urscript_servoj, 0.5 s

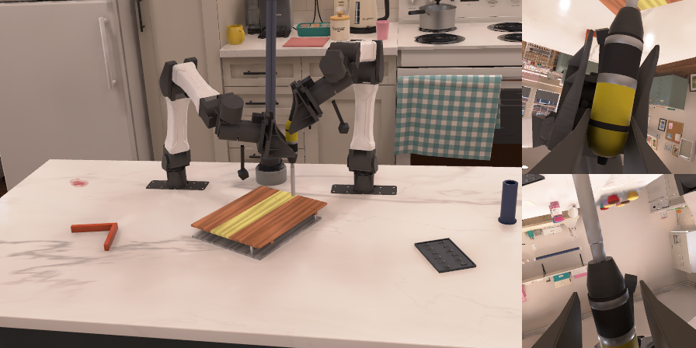R joints 41 16 93 5 27 -21, 328 122 985, -27 94 -19, -96 -27 2, 52. L joints 11 -12 91 62 39 -42, 327 130 1049, 24 -84 -49, 96 28 -3, 32. Camera 2036 417 1634, -90 -20 -38, -19 98 -6
servoj([0.7110, 0.2857, 1.6302, 0.0857, 0.4737, -0.3660]) # right
rq_move(78) # right
servoj([0.2000, -0.2156, 1.5940, 1.0823, 0.6838, -0.7326]) # left
rq_move(146) # left

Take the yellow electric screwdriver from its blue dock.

servoj([0.7112, 0.2857, 1.6284, 0.0791, 0.4718, -0.3647]) # right
rq_move(162) # left
